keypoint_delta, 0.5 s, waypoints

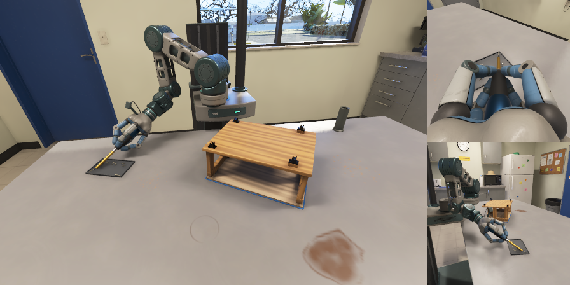R -394 388 668, -60 45 -66, -31 63 71, 19, tips 0 -19 155, 19 0 155, 0 19 155, -19 0 155. Base. Camera 448, -2 51 86, 100 4 0

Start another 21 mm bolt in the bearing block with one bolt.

R495502492495510512505490490t500521488i468500478m500467477r533500477 B500500500
